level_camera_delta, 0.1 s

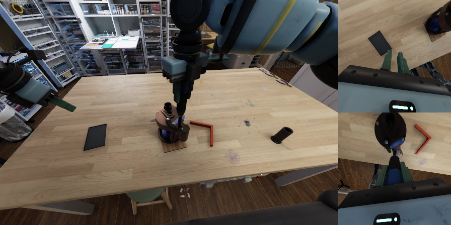R 42 217 290, 0 100 -1, 87 0 50, 32. L -338 252 282, 18 93 33, 88 0 -48, 17. Base. Head -6 45. Camera 527, 0 71 71, 100 0 0

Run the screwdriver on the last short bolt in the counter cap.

R500504501500500500468 L500500501500500500499
